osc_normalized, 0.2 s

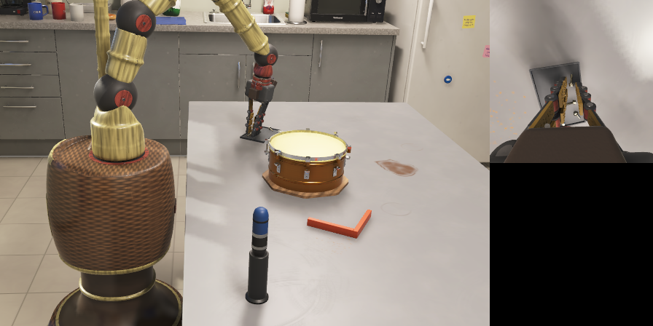R 474 280 26, -13 7 -99, -77 62 14, 17. Base. Camera 264 -1623 694, 9 92 -39, 100 -8 3

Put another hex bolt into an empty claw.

[0.000, 0.000, 0.000, 0.000, 0.000, 0.000, 1.00, 0.000, 0.000, 0.000]
